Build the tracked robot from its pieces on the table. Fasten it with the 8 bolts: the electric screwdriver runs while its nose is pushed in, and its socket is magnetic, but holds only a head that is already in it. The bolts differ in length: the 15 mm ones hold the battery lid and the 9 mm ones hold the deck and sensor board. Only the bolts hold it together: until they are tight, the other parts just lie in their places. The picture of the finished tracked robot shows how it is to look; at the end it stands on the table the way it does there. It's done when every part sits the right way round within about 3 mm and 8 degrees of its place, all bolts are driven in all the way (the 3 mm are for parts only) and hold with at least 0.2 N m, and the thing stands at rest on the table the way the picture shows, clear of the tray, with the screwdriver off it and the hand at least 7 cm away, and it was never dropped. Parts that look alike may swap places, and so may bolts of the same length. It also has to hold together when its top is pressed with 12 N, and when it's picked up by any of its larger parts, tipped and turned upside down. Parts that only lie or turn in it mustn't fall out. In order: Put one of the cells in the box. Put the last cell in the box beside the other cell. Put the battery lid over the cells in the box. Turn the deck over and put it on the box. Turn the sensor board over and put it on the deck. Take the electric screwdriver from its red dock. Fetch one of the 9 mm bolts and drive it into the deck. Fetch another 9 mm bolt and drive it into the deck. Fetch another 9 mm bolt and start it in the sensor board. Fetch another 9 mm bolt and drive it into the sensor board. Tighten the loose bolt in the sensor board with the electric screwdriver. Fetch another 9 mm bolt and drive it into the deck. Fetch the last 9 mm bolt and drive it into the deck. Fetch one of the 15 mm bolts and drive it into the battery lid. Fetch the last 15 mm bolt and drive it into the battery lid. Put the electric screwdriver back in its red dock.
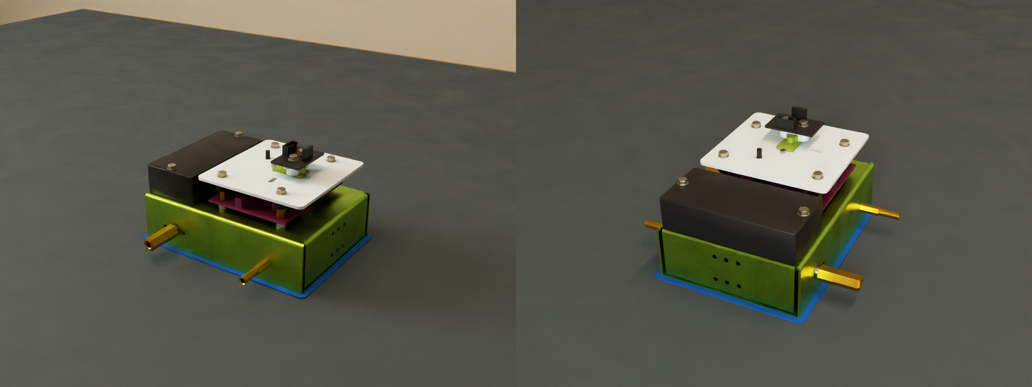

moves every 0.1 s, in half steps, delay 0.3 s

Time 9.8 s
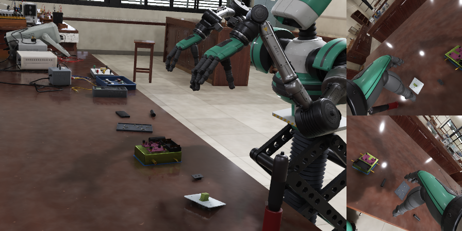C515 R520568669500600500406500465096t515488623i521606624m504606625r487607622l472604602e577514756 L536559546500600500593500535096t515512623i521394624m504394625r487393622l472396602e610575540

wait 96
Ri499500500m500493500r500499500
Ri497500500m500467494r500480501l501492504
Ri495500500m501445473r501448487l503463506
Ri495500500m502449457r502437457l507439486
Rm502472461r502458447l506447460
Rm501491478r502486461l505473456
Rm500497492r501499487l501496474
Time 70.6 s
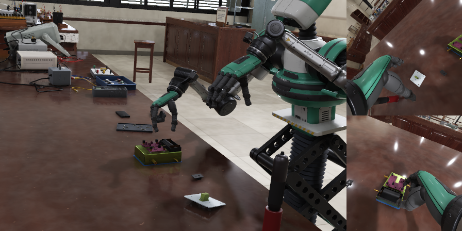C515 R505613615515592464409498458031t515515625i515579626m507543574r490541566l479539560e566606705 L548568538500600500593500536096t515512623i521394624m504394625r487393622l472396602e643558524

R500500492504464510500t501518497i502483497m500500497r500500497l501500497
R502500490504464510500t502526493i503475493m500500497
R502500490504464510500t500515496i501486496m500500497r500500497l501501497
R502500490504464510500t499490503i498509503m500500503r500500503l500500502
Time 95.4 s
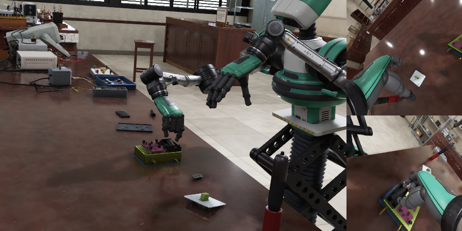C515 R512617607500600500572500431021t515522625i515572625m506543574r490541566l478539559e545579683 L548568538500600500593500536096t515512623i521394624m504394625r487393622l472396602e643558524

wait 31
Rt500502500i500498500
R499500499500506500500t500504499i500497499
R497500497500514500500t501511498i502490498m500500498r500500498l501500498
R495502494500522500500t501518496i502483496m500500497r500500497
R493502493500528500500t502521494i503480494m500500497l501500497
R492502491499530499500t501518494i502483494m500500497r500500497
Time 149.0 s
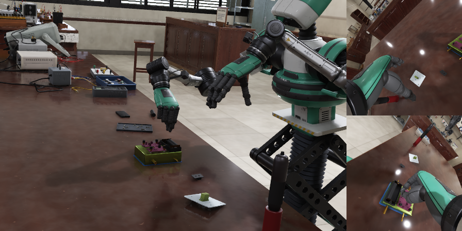C515 R509608610500600500538500408000t514545622i517553624m507545562r490543556l478542551e546584694 L548568538500600500593500536096t515512623i521394624m504394625r487393622l472396602e643558524

R492506556501536499500t501467502i498529501m500497508r500497507l501498507
R492506556500536497500t501468502i498530501m500499508r500499507l500499504
R492504556500536500500t500479500m500500505
R494504558500536500500m500501504r500500502l500500502
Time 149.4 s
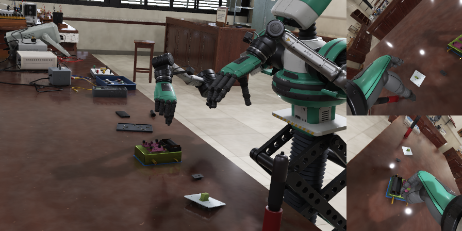C515 R507608620499600500516500401000t515542623i517554624m507544565r490541558l478541552e548588705 L548568538500600500593500536096t515512623i521394624m504394625r487393622l472396602e643558524

R492502556500536500500r500500502
R492502556500536500500r500500501
R491502555500536500500l500500501
R489506556501536499500
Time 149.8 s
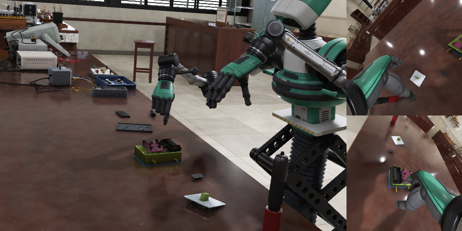C515 R506609633500600500486500401039t515510625i515584625m507543574r490540565l478540558e554591721 L548568538500600500593500536096t515512623i521394624m504394625r487393622l472396602e643558524

R491506555501536499500
R492506556500536500500
R494506558500536500500
R494504558500536500500
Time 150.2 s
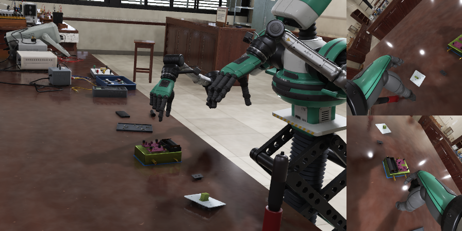C515 R504610644500600500463500407040t515509625i515584625m507543575r490540566l478540559e559591729 L548568538500600500593500536096t515512623i521394624m504394625r487393622l472396602e643558524

R495504556501538501500
R494506555503538500500
R495504556501536499500
R494504558500536500500e524484538
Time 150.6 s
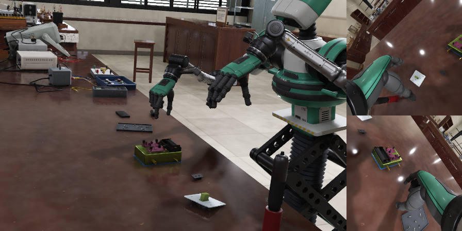C515 R502611656500600500439500420040t515509625i515584625m507543575r490540566l478540559e565591738 L548568538500600500593500536096t515512623i521394624m504394625r487393622l472396602e643558524

R493504561501536501500
R493506561501536501500
R492504562500536503500
R492504565500536506500
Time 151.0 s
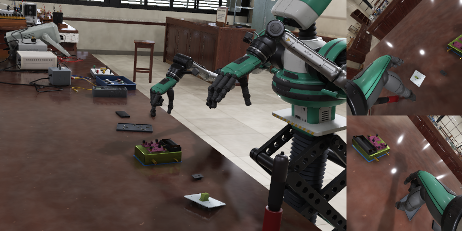C515 R501612668500600500420500440040t515509625i515584625m507543575r490540566l478540559e571588746 L548568538500600500593500536096t515512623i521394624m504394625r487393622l472396602e643558524

R492504568503536509500
R492504570502534511500
R491506576504532513500
R491508579504532516500
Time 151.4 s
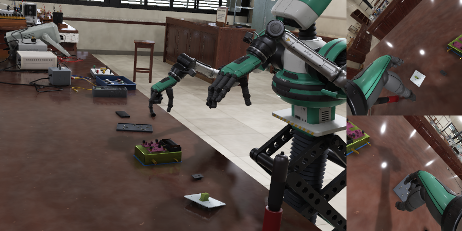C515 R499613683497600500406497467040t515509625i515584625m507543575r490540566l478540559e579585755 L548568538500600500593500536096t515512623i521394624m504394625r487393622l472396602e643558524

R489508579504534516500
R489508579505534517500
R491508579505532517500
R494508579505532517500
